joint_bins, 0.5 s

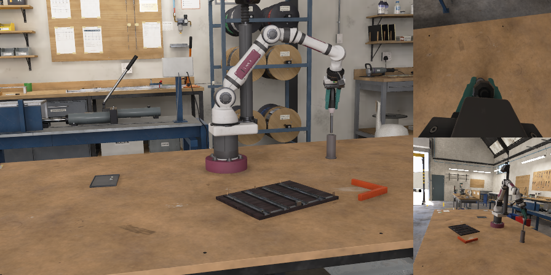R joints -83 32 81 5 78 -115, -46 478 227, -40 11 -91, 25 97 0, 27. Camera 1698 -378 447, -97 17 -18, 18 98 -3

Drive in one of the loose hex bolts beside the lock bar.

128 127 126 126 132 128 1
